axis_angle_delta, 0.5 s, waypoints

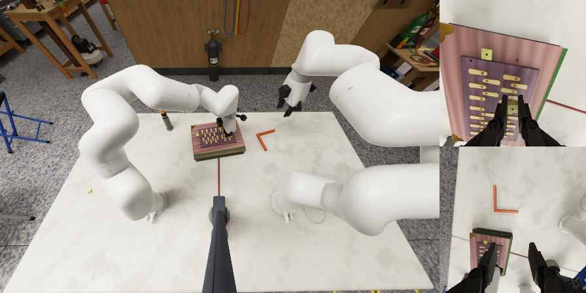R 400 -298 330, 0 0 -100, -94 -34 0, 50. L 417 -47 136, -1 1 -100, -94 -35 1, 16. Camera -91 -1 794, 53 -1 -85, -1 -100 0

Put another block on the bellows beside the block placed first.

right position: 0.1 -0.1 0.1; rotation: 0.66 0.75 0.05 0.1
left position: 1.3 -7.2 -0.6; rotation: -0.06 -0.02 -1.00 10.4; gripper: 0.0
